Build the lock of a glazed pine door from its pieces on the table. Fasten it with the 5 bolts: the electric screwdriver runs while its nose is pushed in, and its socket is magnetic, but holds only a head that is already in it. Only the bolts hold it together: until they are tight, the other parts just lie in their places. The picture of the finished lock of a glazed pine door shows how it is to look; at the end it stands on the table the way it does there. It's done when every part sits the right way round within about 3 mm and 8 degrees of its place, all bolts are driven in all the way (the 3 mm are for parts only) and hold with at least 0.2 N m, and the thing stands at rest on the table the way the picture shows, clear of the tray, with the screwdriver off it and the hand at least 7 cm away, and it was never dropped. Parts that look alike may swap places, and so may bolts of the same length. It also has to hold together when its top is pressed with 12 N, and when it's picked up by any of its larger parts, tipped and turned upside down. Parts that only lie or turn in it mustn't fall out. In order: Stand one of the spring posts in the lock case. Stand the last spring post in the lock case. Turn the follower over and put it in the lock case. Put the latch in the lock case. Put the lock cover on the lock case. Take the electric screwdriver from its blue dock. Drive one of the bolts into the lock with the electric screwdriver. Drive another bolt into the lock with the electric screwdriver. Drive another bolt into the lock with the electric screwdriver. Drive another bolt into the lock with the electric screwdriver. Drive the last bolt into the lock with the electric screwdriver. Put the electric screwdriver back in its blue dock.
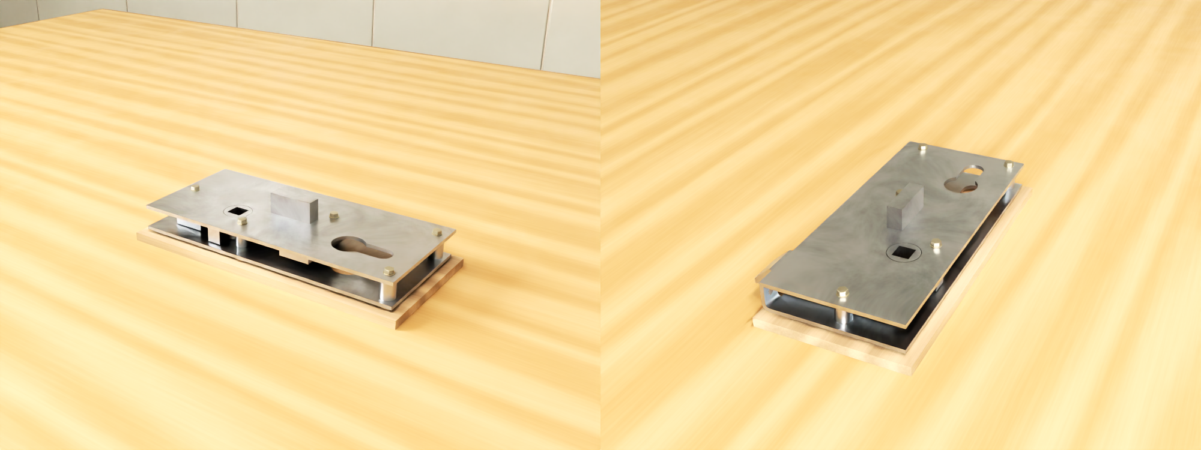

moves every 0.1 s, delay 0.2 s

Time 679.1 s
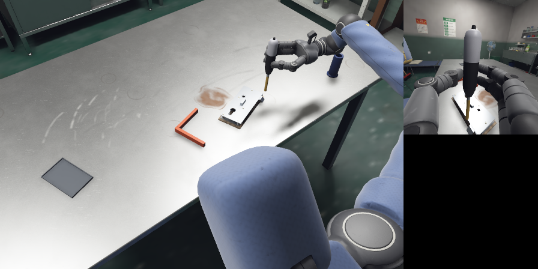C549 R561692509407499462462500593026t500474676i515523678m485523677e663669425

R539489519500510500500
R538489519500510500500
R540489519501510500500
R540490519501510500500
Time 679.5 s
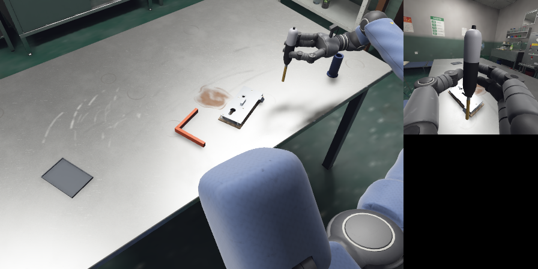C549 R581688520402499478478501598026t500474676i515523678m485523677e668667420

R539490518500510500500
R539490519500511500500
R540490520500511500500
R539490519500510500500
